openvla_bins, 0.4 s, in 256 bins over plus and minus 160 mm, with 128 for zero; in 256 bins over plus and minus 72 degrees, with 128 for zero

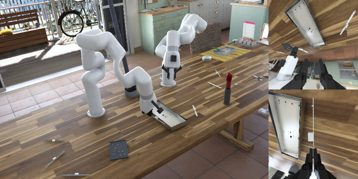R 91 135 1470, 15 70 70, -69 57 -43, 2. L 233 -88 1554, -5 100 -5, 100 5 7, 27. Camera 920, -8 -88 -46

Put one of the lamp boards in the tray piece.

149 75 157 147 109 95 0 104 156 134 107 152 127 80
